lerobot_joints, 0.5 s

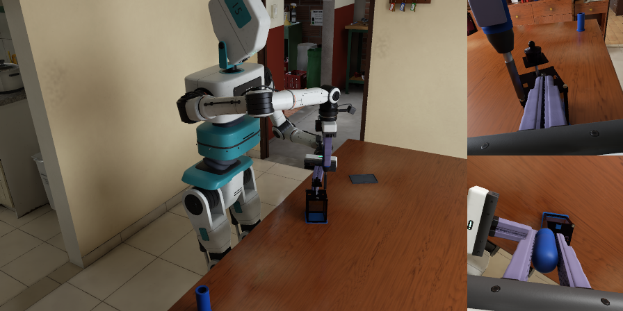R joints 103 6 -101 79 -76 83 42, 472 19 992, 0 0 -100, 49 -87 0, 31. L joints 6 25 -24 102 90 -52 112, 437 1 880, 26 -93 -27, -96 -27 0, 2. Torso joints 392. Base. Camera 1050 -1384 1700, -53 74 -41, 82 56 -5
{"right_j1.pos": 102.8, "right_j2.pos": 6.2, "right_j3.pos": -100.9, "right_j4.pos": 78.9, "right_j5.pos": -76.0, "right_j6.pos": 83.3, "right_j7.pos": 41.6, "right_grip.pos": 25, "left_j1.pos": 5.9, "left_j2.pos": 25.3, "left_j3.pos": -23.7, "left_j4.pos": 101.9, "left_j5.pos": 90.0, "left_j6.pos": -52.1, "left_j7.pos": 111.7, "left_grip.pos": 1, "t1.pos": 391.9, "forward.pos": 0.0, "left.pos": 0.0, "turn_left.pos": 0.0}

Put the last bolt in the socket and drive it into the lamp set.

{"right_j1.pos": 105.5, "right_j2.pos": 6.7, "right_j3.pos": -99.5, "right_j4.pos": 80.2, "right_j5.pos": -75.3, "right_j6.pos": 84.8, "right_j7.pos": 42.7, "right_grip.pos": 17, "left_j1.pos": 6.0, "left_j2.pos": 25.9, "left_j3.pos": -23.6, "left_j4.pos": 103.0, "left_j5.pos": 89.4, "left_j6.pos": -52.2, "left_j7.pos": 112.9, "left_grip.pos": 1, "t1.pos": 392.1, "forward.pos": 0.0, "left.pos": 0.0, "turn_left.pos": 0.0}
